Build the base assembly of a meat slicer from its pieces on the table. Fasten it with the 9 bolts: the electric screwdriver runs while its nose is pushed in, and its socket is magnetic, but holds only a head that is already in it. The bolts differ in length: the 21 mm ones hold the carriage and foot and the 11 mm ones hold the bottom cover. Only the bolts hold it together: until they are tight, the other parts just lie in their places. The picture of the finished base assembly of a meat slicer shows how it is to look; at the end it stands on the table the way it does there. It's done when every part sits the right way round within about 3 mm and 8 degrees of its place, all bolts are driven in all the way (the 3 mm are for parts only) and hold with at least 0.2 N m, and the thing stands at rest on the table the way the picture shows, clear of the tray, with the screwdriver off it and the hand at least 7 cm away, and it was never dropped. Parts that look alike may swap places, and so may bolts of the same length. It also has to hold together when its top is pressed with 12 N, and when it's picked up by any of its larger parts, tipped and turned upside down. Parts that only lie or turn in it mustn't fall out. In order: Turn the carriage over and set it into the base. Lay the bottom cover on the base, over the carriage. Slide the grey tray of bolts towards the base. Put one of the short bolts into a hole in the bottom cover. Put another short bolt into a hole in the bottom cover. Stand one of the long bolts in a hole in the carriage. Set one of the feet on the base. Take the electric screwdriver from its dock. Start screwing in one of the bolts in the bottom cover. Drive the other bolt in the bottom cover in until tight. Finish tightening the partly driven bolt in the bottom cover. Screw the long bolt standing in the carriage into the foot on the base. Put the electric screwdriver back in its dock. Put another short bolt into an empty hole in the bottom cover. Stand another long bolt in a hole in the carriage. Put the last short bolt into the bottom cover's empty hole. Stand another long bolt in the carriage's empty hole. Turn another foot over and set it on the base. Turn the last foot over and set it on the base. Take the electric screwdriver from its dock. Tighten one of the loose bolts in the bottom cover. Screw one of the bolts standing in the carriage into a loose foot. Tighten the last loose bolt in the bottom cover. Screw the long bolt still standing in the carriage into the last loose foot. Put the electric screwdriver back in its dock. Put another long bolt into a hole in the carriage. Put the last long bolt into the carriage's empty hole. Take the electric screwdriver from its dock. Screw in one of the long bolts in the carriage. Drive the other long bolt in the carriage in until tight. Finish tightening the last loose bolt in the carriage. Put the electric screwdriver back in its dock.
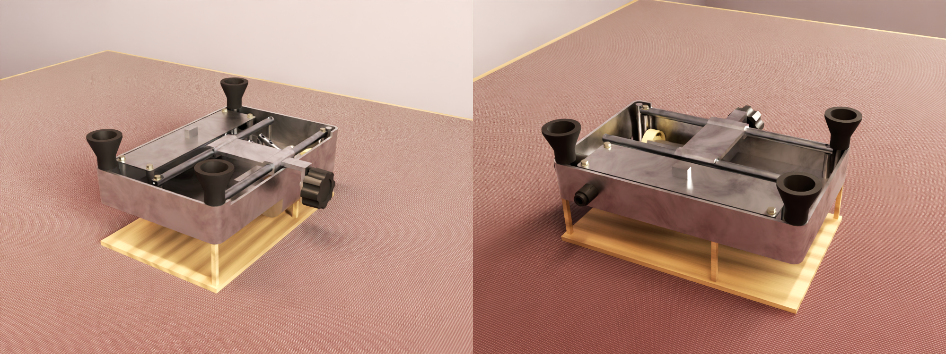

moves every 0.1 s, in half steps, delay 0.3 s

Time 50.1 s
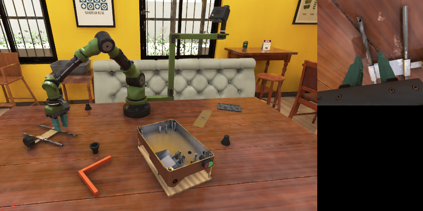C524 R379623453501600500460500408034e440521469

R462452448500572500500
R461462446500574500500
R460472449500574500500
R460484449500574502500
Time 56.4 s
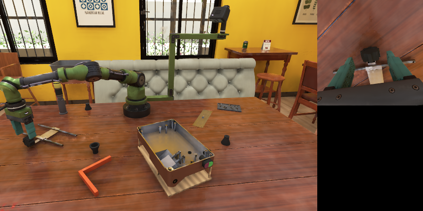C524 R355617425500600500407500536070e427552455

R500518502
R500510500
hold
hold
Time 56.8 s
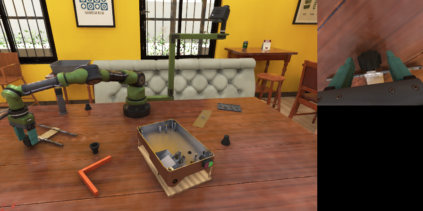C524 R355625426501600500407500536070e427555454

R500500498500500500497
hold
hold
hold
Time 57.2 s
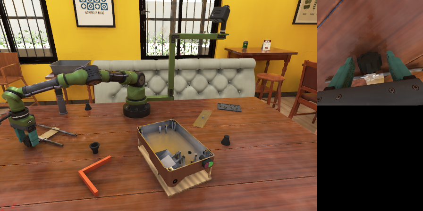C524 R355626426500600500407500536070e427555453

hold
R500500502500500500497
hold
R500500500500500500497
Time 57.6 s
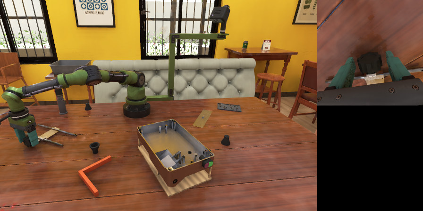C524 R355626426500600500407500536067e427555453

hold
R500500500500500500497
hold
R500500500500500500497
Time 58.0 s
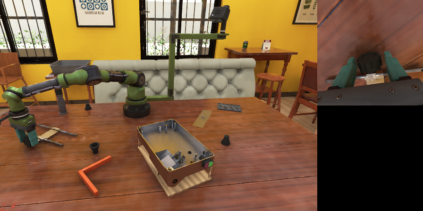C524 R355626426500600500407500536061e427555453

hold
R500500500500500500497
hold
R500500500500500500497
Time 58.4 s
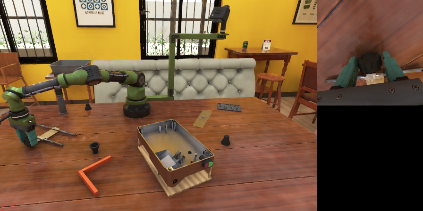C524 R355626426500600500407500536055e427555453

hold
R500498500500500500497
hold
R498500500500500500497
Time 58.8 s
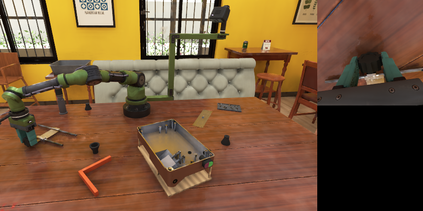C524 R355626426500600500407500536049e427555453

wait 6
R500498500
R500490502
R501478506
R505458515
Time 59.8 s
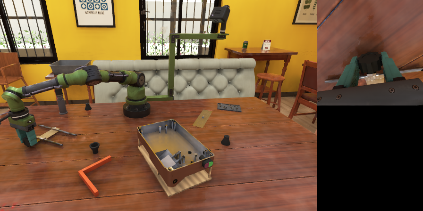C524 R355626426501600500407501536048e426555454

R508440523
R512434532
R513434538
R515440546
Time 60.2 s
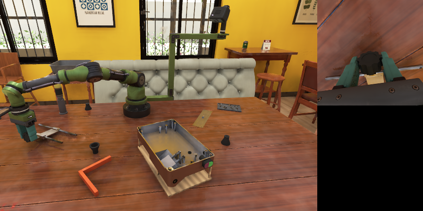C524 R356620428500600500407500536048e428552454

R518446550
R520456551e529460513
R522466553
R520476553
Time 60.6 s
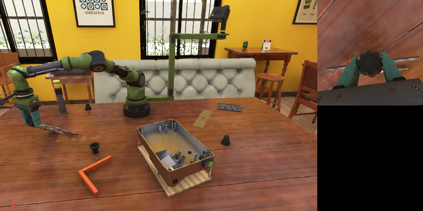C524 R359606437500600500407500536048e433541457

R518486550
R517494546
R517498544
R517502544
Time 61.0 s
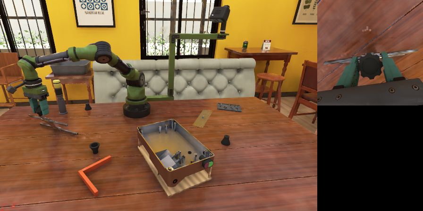C524 R364599449500600499406500535049e439532460

R519504543
R517506544
R517506544
R517506544
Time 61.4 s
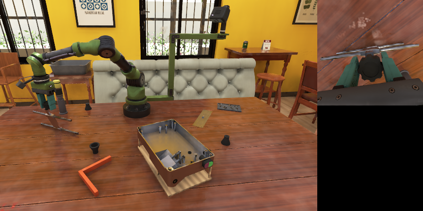C524 R367598458500600500406500535048e443526463

R517508546
R518510550
R520514551
R520518553
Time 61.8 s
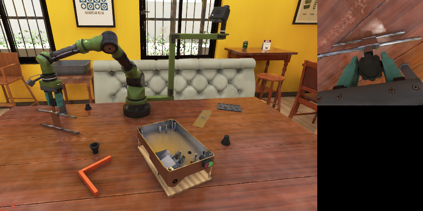C524 R371599468500600499406501535048e446522466

R518524552
R518536552
R518540550
R516548542
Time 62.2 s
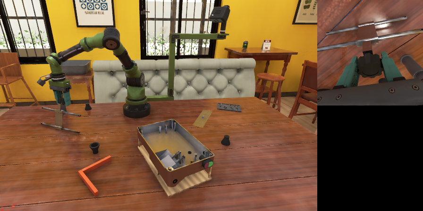C524 R376603480501600499407501535049e448518470

R513548536
R511548526
R510546519
R507542513
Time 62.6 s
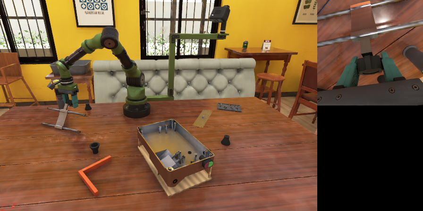C524 R380612491500600500407500536049e446517472

R504538509
R503530504
R502524502
R500522500
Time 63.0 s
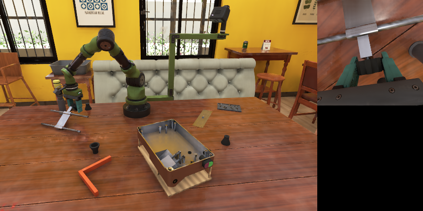C524 R381621495500600500407500536049e441520471

R500520500
R500514500
R500510498500500500520
R498506498
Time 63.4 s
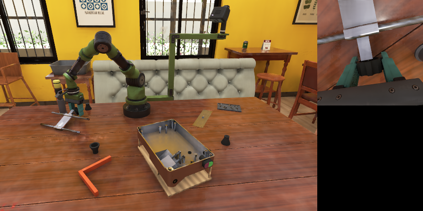C524 R382627496501600500406501535048e438522470

hold
hold
hold
hold
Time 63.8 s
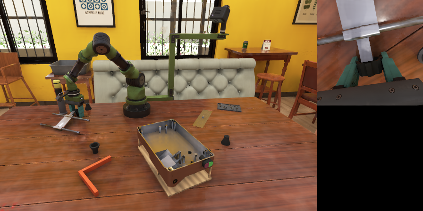C524 R382629496501600500406501535050e436523469

hold
hold
hold
hold
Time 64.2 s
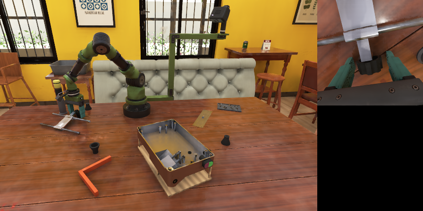C524 R382629496501600500406501535068e436523470

hold
hold
hold
hold
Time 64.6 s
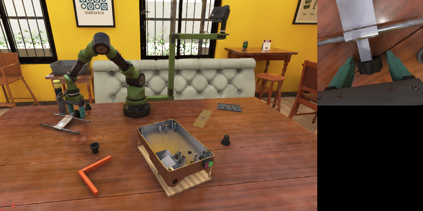C524 R382629496501600500406501535068e436523470

hold
hold
hold
hold
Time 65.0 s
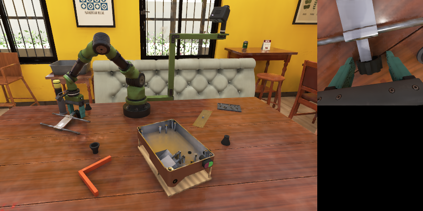C524 R382629496501600500406501535068e436523470

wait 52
R500498500
R500492500
R500482500
R500468498
R498458492502500498500
R494454479506500497500
R487456466511500496500
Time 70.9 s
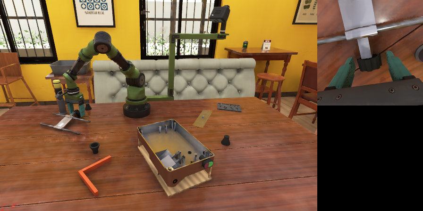C524 R382626496501600500406501535068e438522470

R482462447519500492500
R477470433523500492500
R477478433521500492500
R478482441519500492500
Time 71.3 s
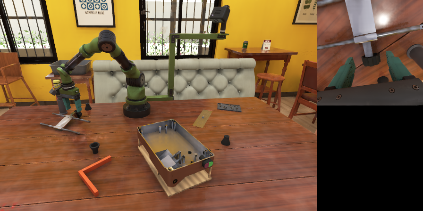C524 R380616490503600506406501535068e443521469

R483486456513500495500
R491492473508500498500
R495498487
R499500496
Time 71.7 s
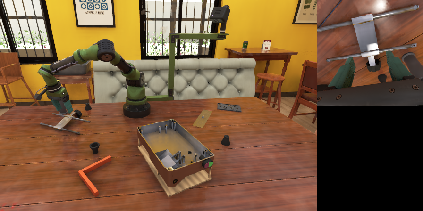C524 R375611477509597522407501536068e443529460

hold
hold
hold
hold
hold
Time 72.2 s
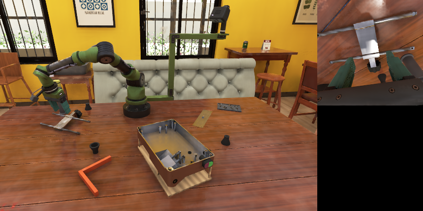C524 R374610474510597524407500536068e443532458

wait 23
R500506500
R500516502
R503530504502498502500
R503542506
R505548505500496502500
R503548507500496502500
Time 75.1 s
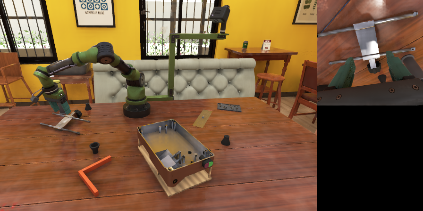C524 R374612474510597524407501536068e442532458

R503540507
R501530506
R501520504
R501510504
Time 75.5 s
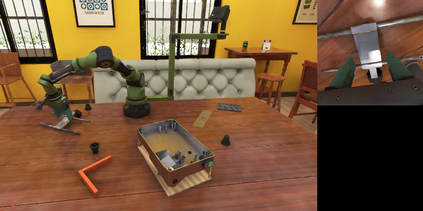C524 R375622476508596525406499533068e442536455

R500504502
hold
R500500500
R500500500500500500460
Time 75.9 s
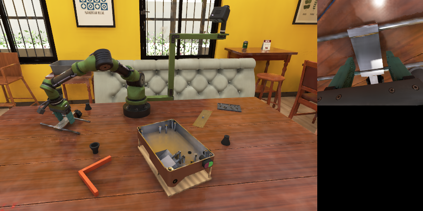C524 R375627477508596526406499533068e441538454

R500500500500500500460
R500500500500500500460
R500500500500500502460
R500500500500500500460
R498500500500500500490
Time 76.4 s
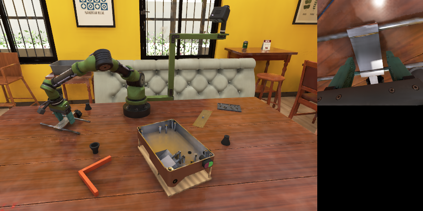C524 R375627477508596526406499533067e441538454

R498500500500500500490
R500500500500500500490
hold
hold
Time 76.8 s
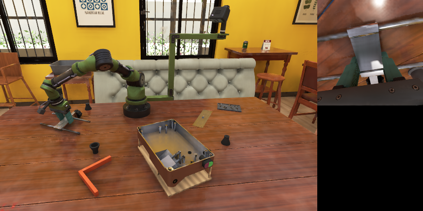C524 R375627477508596526406499533048e441538454

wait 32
R498494500
R498488500
R500478498
R505468493500496500500
R513464483500490498500
R525464469500482498500
R536468454499474496500
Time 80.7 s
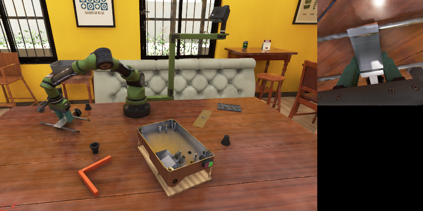C524 R375624476507596525406499533048e441537455

R544472443497466494500
R551478435497462493500e552478504
R556480432497462493500
R559482434497462493500
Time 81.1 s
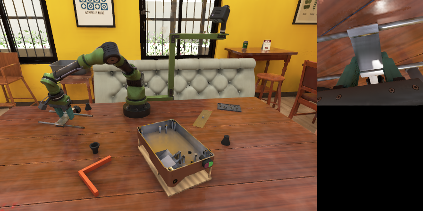C524 R382617468505597525401501517048e449532456

R561482435497460493500
R563482437497462493500
R565482437497462494500
R568484438497462494500
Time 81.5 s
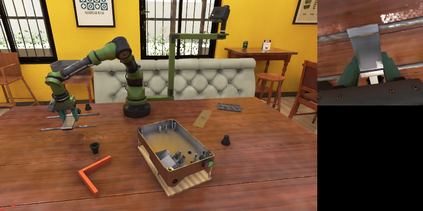C524 R394613454503597523401506486048e460527458

R568486440497462494500
R568486442497462494500
R571484444497464494500
R571484446497464494500
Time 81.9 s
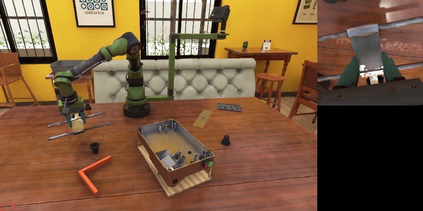C524 R409610440500598521410510457048e470522462

R571484448497464494500
R572484450497464494500
R574484451497464494500
R576484453497464494500
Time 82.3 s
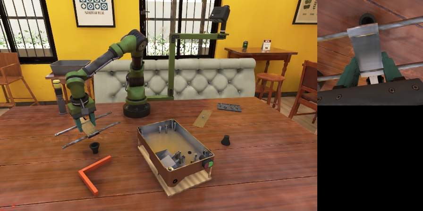C524 R424607427498598518427511433048e476520466

R579484454497464496500
R579484456497464496500
R579486456495464495500
R580486458495464495500
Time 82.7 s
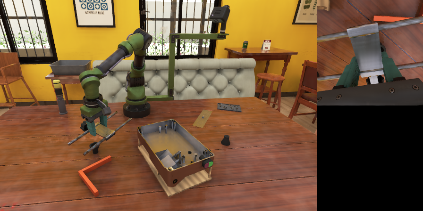C524 R441604416497599515449512415048e481518468

R582484460497464496500
R583484464497464496500
R583486466495464497500
R585486467495464495500
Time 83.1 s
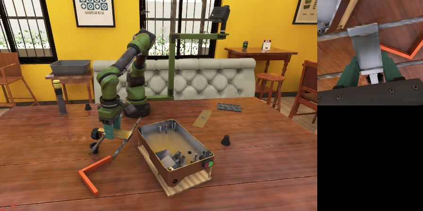C524 R459601407497599511475510404048e485518470

R586484469495462495500
R588484471495462497500
R592486472495462497500
R587490475495464495500
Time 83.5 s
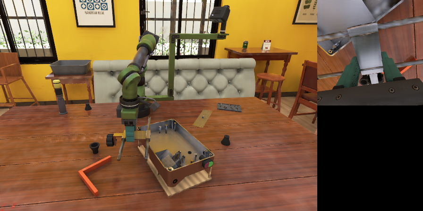C524 R477598399497600507504507400048e489520469

R577490479495468495500
R558492485497476496500
R539494490498484498500
R519496494498492498500
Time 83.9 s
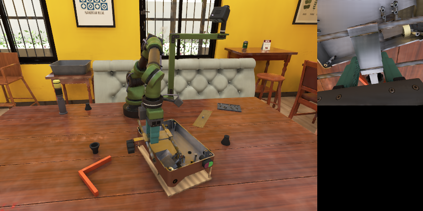C524 R497596393499600503532503405048e494523468

hold
R500496500
hold
hold
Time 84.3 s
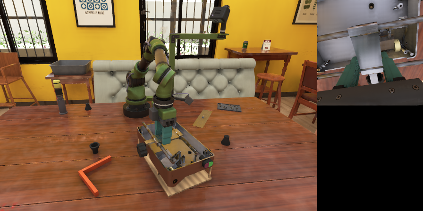C524 R504595391500600501542501409048e496525467

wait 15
R500498500
R497504507500500502500
R496514513
R493524518498498502500
R490532522496496503500
R491532518
